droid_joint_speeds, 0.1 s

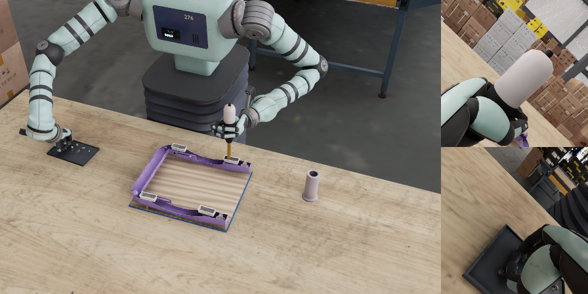R joints 58 46 -63 67 137 -131 -97, 439 -292 0, 0 -5 -100, -100 5 0, 0, tips 15 33 90, 16 44 91, 6 37 55. L joints -28 39 -7 135 7 0 115, 351 220 180, 51 -86 2, -86 -51 4, 0, tips 13 -31 102, 17 -37 103, 4 -35 101. Torso joints 240. Base. Camera 1477 688 1132, -71 -28 -64, -37 93 1

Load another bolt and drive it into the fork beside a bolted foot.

[0.03, 0.04, -0.02, 0.09, 0.07, -0.01, 0.08, 1.00, 0.000, 0.000, 0.000, 0.000, 0.000, 0.000, 0.000, 0.000, 0.000, 0.00, 0.00, 0.00, 0.00, 0.00, 0.00, 0.00, 1.00, 0.000, 0.000, 0.000, 0.000, 0.000, 0.000, 0.000, 0.000, 0.000, 0.000, 0.000, 0.000, 0.00]
